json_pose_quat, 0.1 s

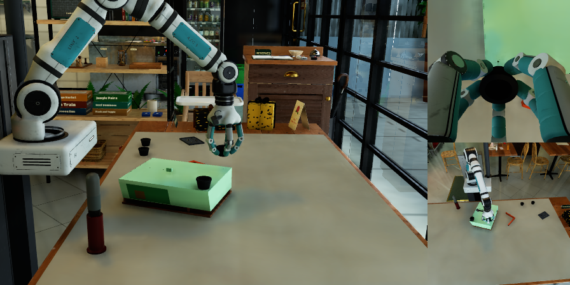R 578 175 152, 0 0 -100, -31 95 0, 35, tips 0 -26 145, 24 -9 145, 15 20 146, -15 20 145, -24 -8 145. Base. Camera 534 -1257 573, 1 96 -27, 100 0 2
{"arm": {"position": [0.578, 0.175, 0.152], "rotation": [0.001, -0.158, 0.988, -0.001], "gripper": 0.035, "thumb": [0.000, -0.026, 0.145], "index": [0.024, -0.009, 0.145], "middle": [0.015, 0.020, 0.146], "ring": [-0.015, 0.020, 0.145], "little": [-0.024, -0.008, 0.145]}, "base": [0.000, 0.000, 0.000]}

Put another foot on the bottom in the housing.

{"arm": {"position": [0.579, 0.175, 0.133], "gripper": 0.020, "thumb": [0.000, -0.015, 0.140], "index": [0.009, -0.003, 0.138], "middle": [0.007, 0.006, 0.138], "ring": [-0.006, 0.008, 0.139], "little": [-0.009, -0.004, 0.138]}}
